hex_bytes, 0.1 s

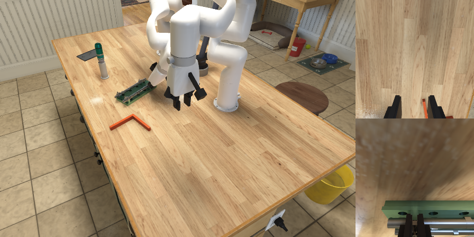R -129 715 1102, -44 83 35, -62 0 -78, 6. L 16 502 669, -1 100 0, -83 0 -56, 34. Camera 771, 0 66 76, 100 0 0

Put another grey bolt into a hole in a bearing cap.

80C801802800800800FFE8008008008008008009D6
